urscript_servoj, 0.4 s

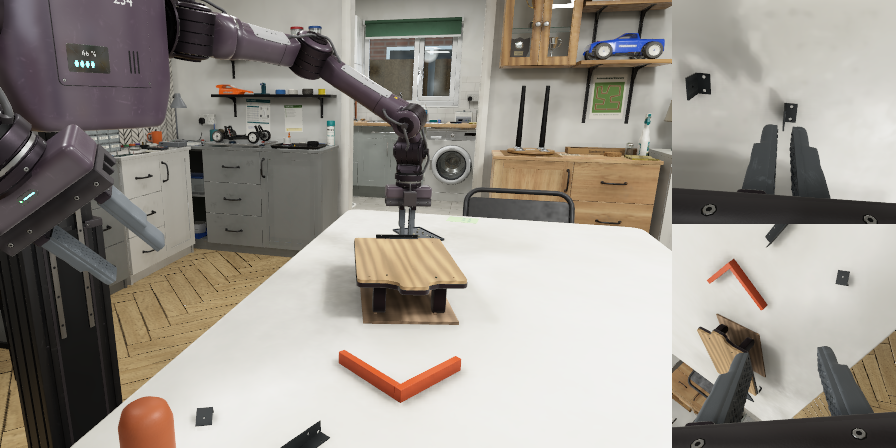R joints 84 80 -95 114 -48 23 -5, 450 -213 249, 16 65 -74, -68 -48 -56, 50. L joints 79 75 -115 61 -56 14 22, 388 621 69, 0 0 -100, 86 51 -1, 10. Torso joints 788. Base. Camera 859 -492 395, -51 83 -25, 85 52 1
servoj([1.4626, 1.4042, -1.6617, 1.9885, -0.8327, 0.3997, -0.0923]) # right
rq_move(140) # right
servoj([1.3741, 1.3039, -2.0103, 1.0633, -0.9836, 0.2446, 0.3822]) # left
rq_move(233) # left
set_torso([0.788])
set_base([0.000, 0.000, 0.0000])

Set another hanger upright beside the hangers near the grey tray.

servoj([1.6081, 1.3190, -1.8424, 1.9374, -0.8996, 0.3031, -0.3203]) # right
servoj([1.3851, 1.3070, -2.0178, 1.0675, -0.9851, 0.2449, 0.3829]) # left
rq_move(232) # left
set_torso([0.787])
set_base([0.000, 0.000, -0.0001])
